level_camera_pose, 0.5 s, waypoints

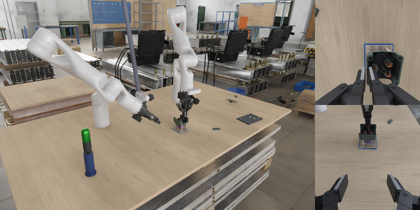R -16 515 1046, 57 67 48, 64 0 -77, 72. L 171 549 1199, 1 100 -2, -80 0 -60, 7. Camera 645, 0 38 92, 100 -1 0
R496629512557567548564500423072 L543637550501600498420500440007

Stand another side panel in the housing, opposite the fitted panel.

L546632550501600499418500443047
